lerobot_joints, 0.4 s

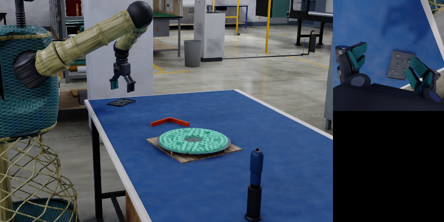R joints 119 16 65 118 -70 -65 57, 551 100 103, 0 0 -100, -55 83 0, 105. Torso joints 507. Base. Camera -30 -2163 646, 33 90 -27, 94 -35 0
{"j1.pos": 119.3, "j2.pos": 16.5, "j3.pos": 65.2, "j4.pos": 117.8, "j5.pos": -70.4, "j6.pos": -64.8, "j7.pos": 57.2, "grip.pos": 94, "t1.pos": 506.7, "forward.pos": 0.0, "left.pos": 0.0, "turn_left.pos": 0.0}

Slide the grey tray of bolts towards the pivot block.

{"j1.pos": 118.1, "j2.pos": 8.4, "j3.pos": 67.3, "j4.pos": 112.3, "j5.pos": -69.1, "j6.pos": -64.3, "j7.pos": 57.8, "grip.pos": 98, "t1.pos": 505.6, "forward.pos": 0.0, "left.pos": 0.0, "turn_left.pos": 0.0}
